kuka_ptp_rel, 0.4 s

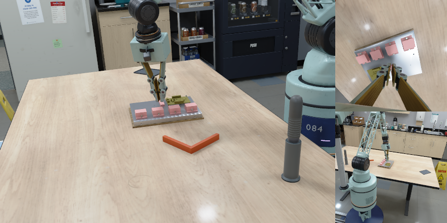R joints 57 33 116 -19 39 129, 313 -567 78, -23 -1 -97, 15 -99 -2, 6. Torso joints 5. Base. Camera 1488 57 550, -83 -42 -38, -43 90 -6

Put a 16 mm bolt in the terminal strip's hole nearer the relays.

PTP_REL {A1 -0.15, A2 0.45, A3 0.07, A4 -0.20, A5 -0.43, A6 0.40}
GRIP(0.0)
